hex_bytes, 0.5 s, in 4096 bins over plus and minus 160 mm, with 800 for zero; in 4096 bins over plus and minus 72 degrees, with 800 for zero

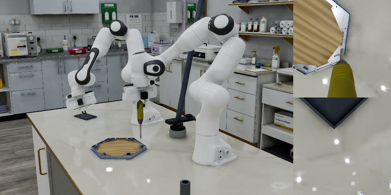R -434 630 2261, 28 90 -32, 96 -25 11, 9. L -43 473 1803, 0 100 0, 82 0 57, 34. Camera 707, 0 23 97, 100 2 0

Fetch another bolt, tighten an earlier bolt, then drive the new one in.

CC16CD6BE8659F02F4E127C781D83F800800800A94
